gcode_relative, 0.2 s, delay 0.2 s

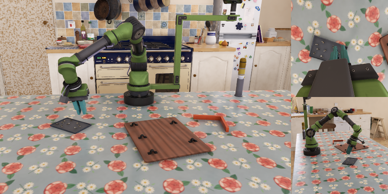R 300 -263 68, -34 12 -93, 10 99 9, 12. Camera 1259 -83 433, -95 9 -31, 9 100 1

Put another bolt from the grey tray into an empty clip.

G91 G1 X-2.7 Y-4.5 Z-15.7 A-0.6 B0.9 C-2.0 S12.2
